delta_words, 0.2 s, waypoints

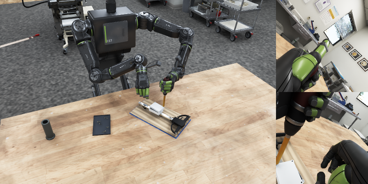R 59 790 944, 14 95 -28, -4 -28 -96, 1, tips 18 35 107, 19 59 108, 6 43 74, -10 40 66, -21 39 59. L 98 657 912, -92 -12 -37, -38 10 92, 0, tips 68 -94 80, 22 -41 78, 5 -33 70, -11 -31 67, -29 -44 75. Base. Camera 907, 0 62 79, 100 -1 0

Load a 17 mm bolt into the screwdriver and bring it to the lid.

R right 0 close 1t500500500i500499500m500500500r500500499l500500499 L right 1 down 5 away 2 tipleft 1t497498501i500500496m500499495r499499497l500500498 B500500500
